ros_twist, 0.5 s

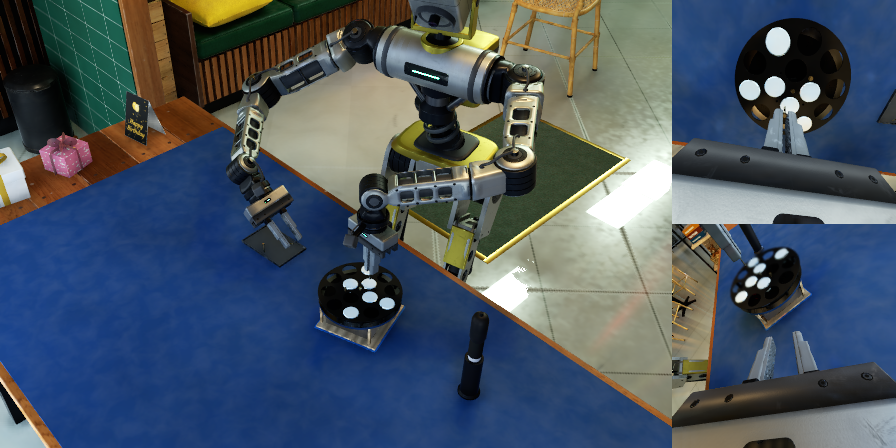R 496 -130 122, 14 79 -60, 93 -31 -19, 26. L 499 99 152, 1 0 -100, -25 -97 0, 6. Base. Camera 1542 732 1280, -63 -44 -64, -57 82 -1

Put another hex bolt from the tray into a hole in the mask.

right_twist: {linear: {x: -0.026, y: -0.102, z: -0.047}, angular: {x: -0.92, y: 0.43, z: -0.35}}
right_gripper: {position: 0.026}
left_twist: {linear: {x: -0.004, y: 0.021, z: -0.046}, angular: {x: 0.00, y: 0.00, z: 0.00}}
left_gripper: {position: 0.000}
cmd_vel: {linear: {x: 0.000, y: 0.000}, angular: {z: 0.000}}
